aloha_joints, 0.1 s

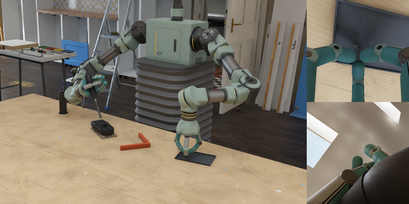R joints 35 44 -57 88 -15 70 -55, 473 -102 240, 9 88 47, -99 12 -4, 24, tips 0 27 134, 13 12 154, -13 7 154. L joints 45 55 -53 96 -150 110 144, 470 374 20, 0 0 -100, -84 55 0, 8, tips 0 12 132, 10 -6 133, -10 -6 132. Torso joints 354. Base. Camera 1760 1157 689, -77 -57 -29, -60 80 3
[0.790, 0.953, -0.925, 1.669, -2.612, 1.922, 2.508, 0.05, 0.000, 0.012, 0.132, 0.010, -0.006, 0.133, -0.010, -0.006, 0.132, 0.611, 0.761, -0.988, 1.539, -0.261, 1.229, -0.954, 0.17, 0.000, 0.027, 0.134, 0.013, 0.012, 0.154, -0.013, 0.007, 0.154, 0.354, 0.000, 0.000, 0.000]

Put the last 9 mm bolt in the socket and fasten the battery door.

[0.768, 0.943, -0.907, 1.661, -2.631, 1.914, 2.575, 0.06, 0.000, 0.012, 0.132, 0.010, -0.006, 0.133, -0.011, -0.006, 0.132, 0.614, 0.764, -0.990, 1.543, -0.261, 1.223, -0.950, 0.20, 0.007, 0.035, 0.128, 0.011, 0.009, 0.154, -0.016, 0.004, 0.155, 0.354, 0.000, 0.000, 0.000]
